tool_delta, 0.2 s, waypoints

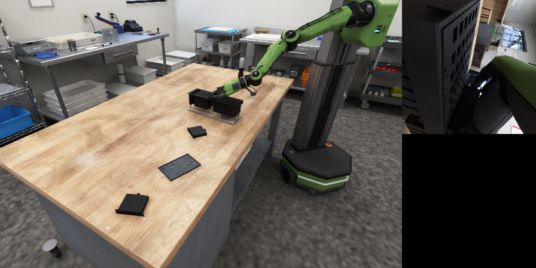R 86 479 1160, -75 41 52, -57 -1 -82, 48, tips 14 4 125, 15 90 125, 6 45 63, -10 43 56. Base. Camera 606, 0 54 84, 100 0 0

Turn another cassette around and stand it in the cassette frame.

R505500502499500501485t501529498i502469497m500500501r500500500
